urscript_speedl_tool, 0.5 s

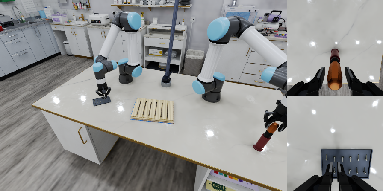R -350 755 1001, 0 100 0, -93 0 -36, 9. L 667 610 519, 0 100 0, 91 0 -41, 50. Camera 805, -2 60 80, 100 3 0

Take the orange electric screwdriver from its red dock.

speedl(in_tool([0.000, 0.000, 0.002, 0.00, 0.00, 0.00]), a=5) # right
rq_move(227) # right
speedl(in_tool([0.000, 0.000, -0.002, 0.00, 0.00, 0.00]), a=5) # left
rq_move(225) # left
